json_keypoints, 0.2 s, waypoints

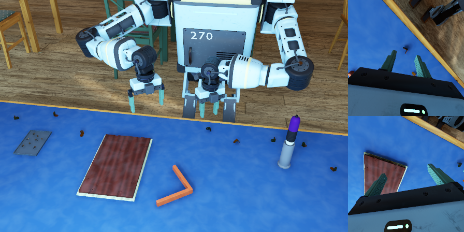R 400 -230 147, 0 0 -100, -57 82 0, 110. L 323 11 85, 0 1 -100, -51 86 1, 50. Base. Camera 1452 56 878, -80 -14 -59, -17 99 0
{"right": {"points": [399.8, -229.9, 266.5, 436.7, -283.0, 146.4, 362.5, -176.3, 146.7]}, "left": {"points": [322.9, 10.2, 204.6, 305.2, 41.1, 84.8, 340.6, -19.1, 84.4]}, "base": [0.0, 0.0, 0.000]}

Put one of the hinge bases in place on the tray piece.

{"right": {"points": [399.8, -229.9, 266.6, 436.8, -283.0, 146.5, 362.6, -176.3, 146.8]}, "left": {"points": [321.8, 10.2, 177.6, 313.7, 34.1, 57.5, 330.4, -14.4, 57.7]}}
